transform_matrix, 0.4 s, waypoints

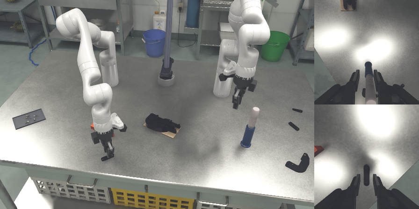R 624 -178 47, 0 1 -100, 79 62 1, 30. L 429 357 232, 0 0 -100, -93 38 0, 33. Camera 1390 158 978, -76 -12 -64, -15 99 0
right matrix: -0.617 0.787 0.004 0.624 0.787 0.617 0.007 -0.178 0.003 0.008 -1.000 0.047; gripper: 0.030
left matrix: -0.376 -0.927 -0.002 0.429 -0.927 0.376 -0.001 0.357 0.002 0.001 -1.000 0.232; gripper: 0.033

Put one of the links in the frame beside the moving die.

right matrix: -0.611 0.791 0.007 0.623 0.791 0.611 0.007 -0.176 0.001 0.010 -1.000 0.028
left matrix: -0.375 -0.927 0.000 0.429 -0.927 0.375 -0.004 0.357 0.004 -0.001 -1.000 0.232
